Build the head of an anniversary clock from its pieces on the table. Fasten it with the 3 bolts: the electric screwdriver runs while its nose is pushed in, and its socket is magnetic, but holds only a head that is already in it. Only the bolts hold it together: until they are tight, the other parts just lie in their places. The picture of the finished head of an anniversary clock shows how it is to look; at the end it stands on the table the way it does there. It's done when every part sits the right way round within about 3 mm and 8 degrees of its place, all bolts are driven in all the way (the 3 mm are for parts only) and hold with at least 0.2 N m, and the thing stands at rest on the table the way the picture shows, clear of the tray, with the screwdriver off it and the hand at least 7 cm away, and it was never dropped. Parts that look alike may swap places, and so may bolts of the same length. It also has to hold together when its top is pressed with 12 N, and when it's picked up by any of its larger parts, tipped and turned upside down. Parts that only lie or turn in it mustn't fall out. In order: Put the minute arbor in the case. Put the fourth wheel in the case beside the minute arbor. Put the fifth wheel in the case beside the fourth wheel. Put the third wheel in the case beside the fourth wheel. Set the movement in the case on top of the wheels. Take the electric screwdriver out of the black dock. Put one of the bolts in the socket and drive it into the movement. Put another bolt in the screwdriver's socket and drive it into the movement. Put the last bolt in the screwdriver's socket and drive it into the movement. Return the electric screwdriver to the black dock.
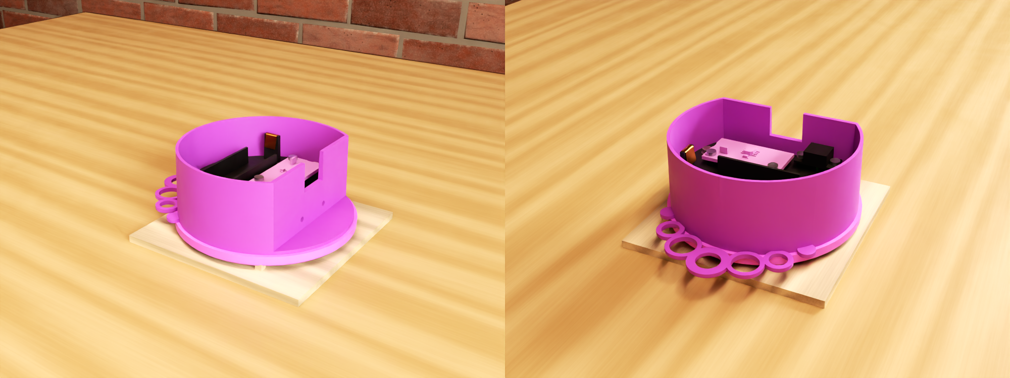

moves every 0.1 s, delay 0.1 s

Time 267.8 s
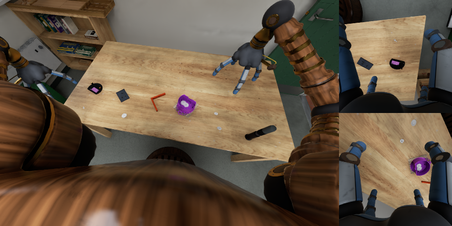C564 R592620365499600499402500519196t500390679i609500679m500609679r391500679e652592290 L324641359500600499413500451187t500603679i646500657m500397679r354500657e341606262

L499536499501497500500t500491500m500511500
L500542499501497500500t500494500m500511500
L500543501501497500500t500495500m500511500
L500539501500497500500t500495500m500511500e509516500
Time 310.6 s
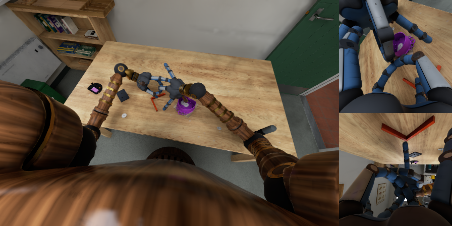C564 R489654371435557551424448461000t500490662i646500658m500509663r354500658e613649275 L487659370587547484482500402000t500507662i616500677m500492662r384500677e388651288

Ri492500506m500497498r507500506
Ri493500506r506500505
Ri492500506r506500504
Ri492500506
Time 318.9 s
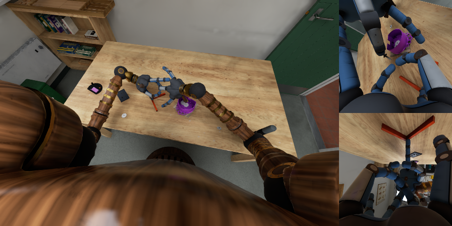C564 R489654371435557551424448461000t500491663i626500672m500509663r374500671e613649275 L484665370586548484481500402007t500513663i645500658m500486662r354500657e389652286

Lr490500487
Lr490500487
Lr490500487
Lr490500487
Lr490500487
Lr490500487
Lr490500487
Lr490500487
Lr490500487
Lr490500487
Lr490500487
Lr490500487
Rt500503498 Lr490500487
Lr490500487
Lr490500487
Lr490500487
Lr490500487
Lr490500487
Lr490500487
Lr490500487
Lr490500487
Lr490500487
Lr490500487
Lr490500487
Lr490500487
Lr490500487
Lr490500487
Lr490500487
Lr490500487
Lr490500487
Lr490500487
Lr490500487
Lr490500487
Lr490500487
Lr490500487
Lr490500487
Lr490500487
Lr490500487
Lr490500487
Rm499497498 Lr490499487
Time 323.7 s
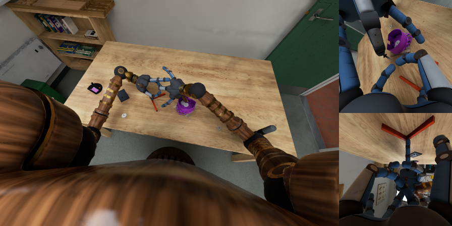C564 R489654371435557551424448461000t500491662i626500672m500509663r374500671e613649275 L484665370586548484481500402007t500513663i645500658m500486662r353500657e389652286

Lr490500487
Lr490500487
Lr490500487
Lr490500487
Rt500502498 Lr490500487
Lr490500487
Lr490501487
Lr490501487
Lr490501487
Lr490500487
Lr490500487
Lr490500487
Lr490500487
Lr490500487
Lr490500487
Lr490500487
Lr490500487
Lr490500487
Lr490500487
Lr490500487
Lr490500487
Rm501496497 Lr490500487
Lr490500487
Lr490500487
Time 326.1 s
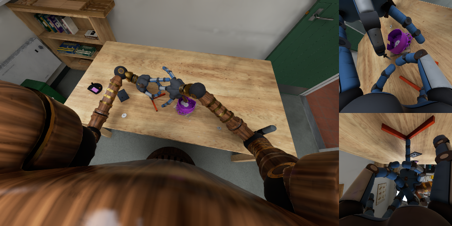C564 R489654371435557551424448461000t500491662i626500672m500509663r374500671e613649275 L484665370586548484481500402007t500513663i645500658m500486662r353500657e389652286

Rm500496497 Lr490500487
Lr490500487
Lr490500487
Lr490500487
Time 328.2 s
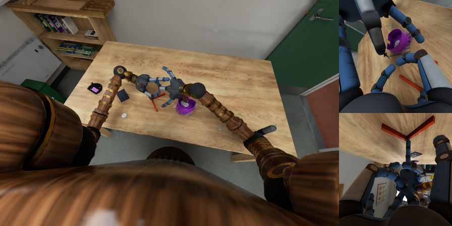C564 R489654371435557551424448461000t500491662i626500672m500509663r374500671e613649275 L483664371587547484482500402007t500513663i645500658m500486662r348500651e388652286

R507501497496502499500 L482488502r505500505
R512503497493505497500 L478486503500500502500r506500506e484488507
R519505497489508495500 L475485504501500505500r503500503
R525508496485511492500 L472482503502501508500
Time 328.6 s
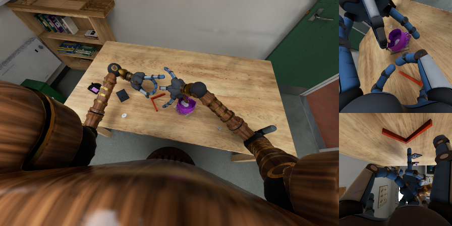C564 R492655370438561550422447467000t500491662i626500671m500509663r374500671e613648276 L475659372586548484482500402007t500513663i645500658m500486662r354500658e384649286

R531509495482515490500 L469479502502501512500i501500499r497500497
R534510495481518489500 L465477501503500517500r497500497
R536510495481520488500 L463475501504500521500e464460518
R537511494482521486500 L462474501504500524500
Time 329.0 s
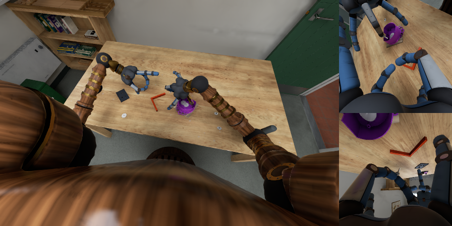C564 R505660368457579543411454497000t500491662i626500671m500509663r374500671e612646281 L461651373576563486482500402007t500513663i646500657m500486662r356500659e373639291

R537511494484522485500 L462473500504501525500
R536512494486522485500e495486524 L462474500505501525500
R535512494488522485500e506474531 L461474501505500526500
R532510495490520485500m499496497e511467533 L462475501505500525500
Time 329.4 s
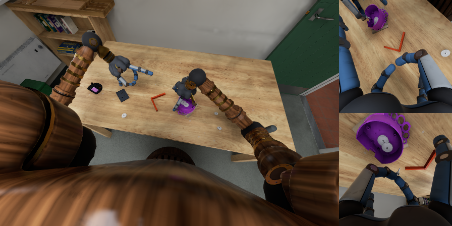C564 R524667365490595530411478539000t500491662i626500671m500509663r374500671e612639293 L440640374544590492481500402007t500513663i646500657m500486662r356500660e356613300

R528508496493517487500e509469529 L464476501504500524500
R520506497495513490500e505477521 L469479500503500521500e484450514
R513504497497509493500m500496497e502484515 L475483500503500517500e484447511
R507502498498505496500 L481487500502501513500e488454507
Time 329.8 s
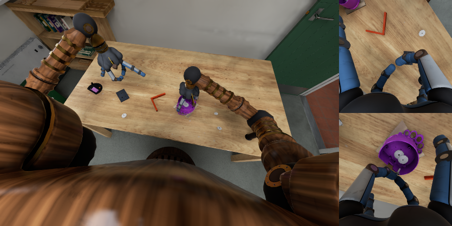C565 R534670363511597521419496559000t500491662i626500671m500509663r374500671e614630300 L426632375515599497482500402007t500513663i646500657m500486662r356500660e350597304

L488491499501500509500e493466505
L494495498
hold
L501499499
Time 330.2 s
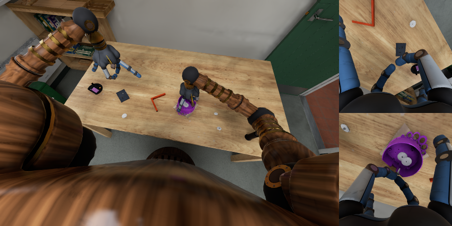C564 R536672363515597519422500563000t500491662i626500671m500509663r374500671e614629302 L419629375501600499482499402007t500513663i646500657m500486662r356500660e346584306

R501499499
L501499499500500501500
hold
hold
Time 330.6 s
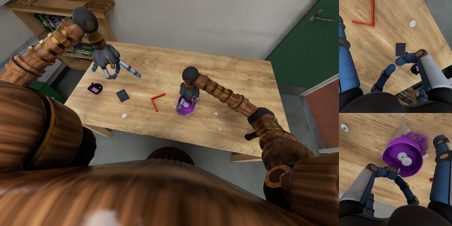C564 R536672363515597519422500563000t500491662i626500671m500509663r374500671e615629302 L419629376500600499482499402007t500513663i646500657m500486662r356500660e346583306

hold
hold
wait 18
Rt500502499
hold
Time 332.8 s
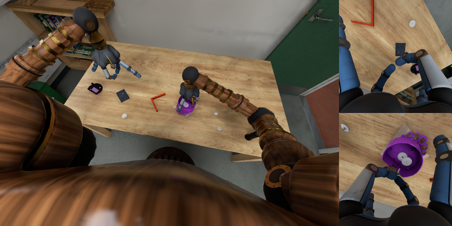C564 R536672363515597519422500563000t500491662i626500671m500509663r374500671e615629302 L419629376500600499482499402007t500513663i646500657m500486662r356500660e346583306

hold
hold
hold
hold
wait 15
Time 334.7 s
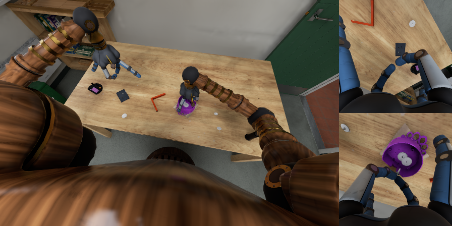C564 R536672363515597519422500563000t500491663i626500671m500509663r374500671e615629302 L419629376500600499482499402007t500513663i646500657m500486662r356500660e346583306

hold
hold
hold
hold
Rt500503498
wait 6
R500501498e503498504
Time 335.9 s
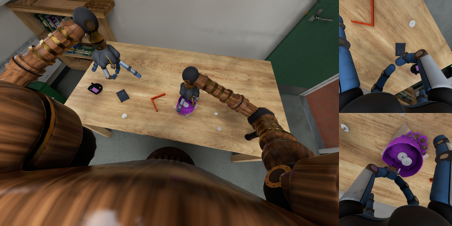C564 R536672363515597519422500563000t500491663i626500671m500509663r374500671e615629302 L419629376500600499482499402007t500513663i646500657m500486662r356500660e346583306

R500505498e505494506 Le499498501
R501510498e507491505
R501516498e508488504
R500520497e509487505
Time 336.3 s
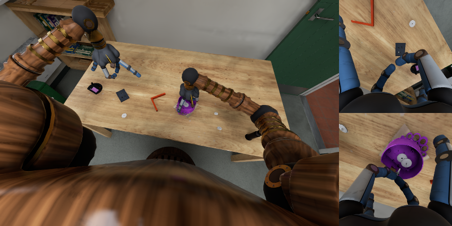C564 R536676363515597519422500563000t500491663i626500671m500509663r374500671e617624304 L419628376500600499482499402007t500513663i646500657m500486662r356500660e346582306

R500522497e506493502
R501520498
R501517498
R500514498500499501500
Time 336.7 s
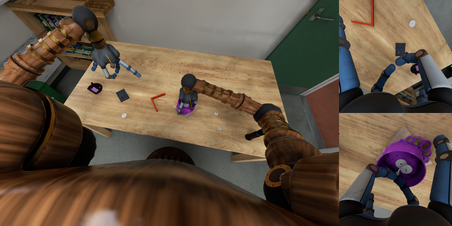C565 R536685362515597519422500563000t500491663i626500671m500509663r374500671e619624304 L419628376500600499482499402007t500513663i646500657m500486662r356500660e346582306

R500512499m500496498
R501508499
R501505499
Rm500496497
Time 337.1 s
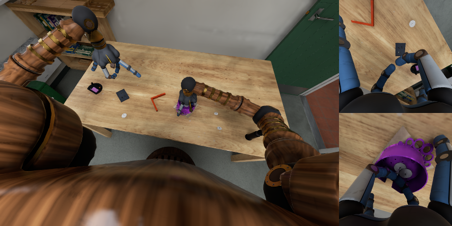C564 R536689362515597519422500562000t500491663i626500671m500509663r374500671e619625302 L419628376500600499482499402007t500513663i646500657m500486662r356500660e346582306

hold
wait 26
R501500499
hold
R501501500
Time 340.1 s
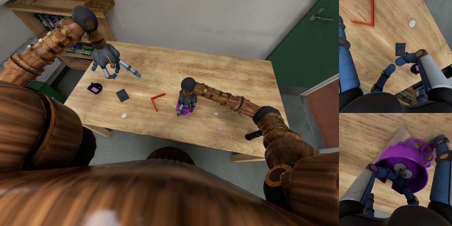C564 R536689362514597519422500562000t500491663i626500671m500509663r374500671e619625302 L419628376500600499482499402007t500513663i646500657m500486662r356500660e346582306

R500501501
R500502501
hold
R501501500t500502498
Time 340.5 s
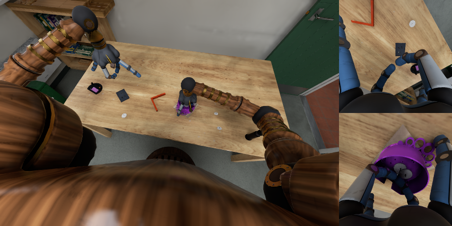C564 R536690363514597519422500562000t500491663i627500671m500509663r374500671e618625302 L419628376500600499482499402007t500513663i646500657m500486662r356500660e346582306

R501501500
R501501500
R500501500
R500501500
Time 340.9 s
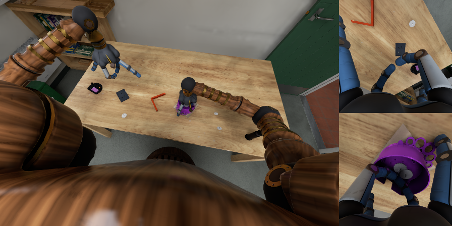C564 R536690363514597518422500562000t500491663i628500671m500509663r374500671e618626302 L419628376500600499482499402007t500513663i646500657m500486662r356500660e346582306

R500501499
R500501498
R499501497
R499501496
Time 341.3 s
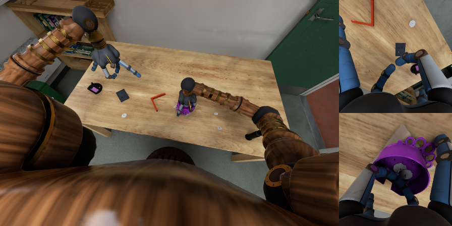C564 R536691363514597518422500562000t500491663i628500671m499509663r374500671e618626302 L419628376500600499482499402007t500513663i646500657m500486662r356500660e346582306

hold
hold
R500501498
Rm502496497
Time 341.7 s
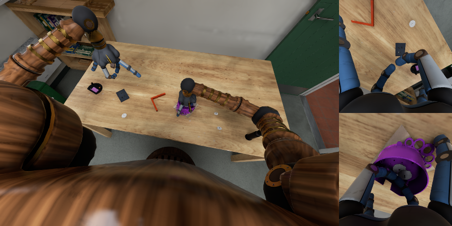C564 R535691363514597519422500562000t500491662i627500671m499509663r374500671e618626302 L419628376500600499482499402007t500513663i646500657m500486662r356500660e346582306

hold
hold
hold
hold
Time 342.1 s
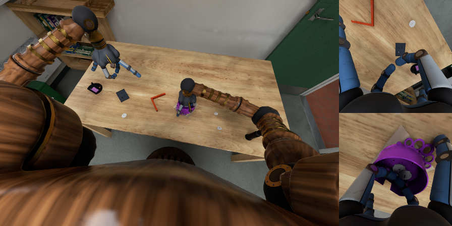C564 R535691363514597519422500562000t500491662i627500671m499509663r374500671e618626302 L419628376500600499482499402007t500513663i646500657m500486662r356500660e346582306

hold
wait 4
R500500498
hold
R500499499
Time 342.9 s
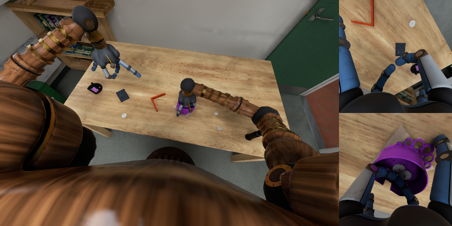C564 R535691362514597519422500562000t500491662i627500671m500509663r374500671e618626302 L419628376500600499482499402007t500513663i646500657m500486662r356500660e346582306

R501496499
R501493499
R501490500
R501486500e501493506
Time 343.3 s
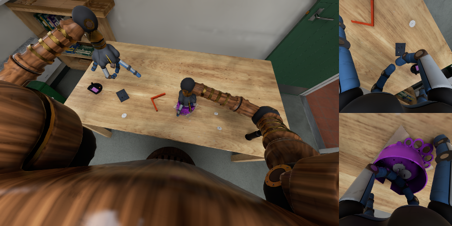C564 R535689362514597519422500562000t500491662i627500671m501509663r374500671e618626303 L419628376500600499482499402007t500513663i646500657m500486662r356500660e346582306

R501481499
R502477500e502488509
R502476500m500496497e505479514
R501476500e506472518
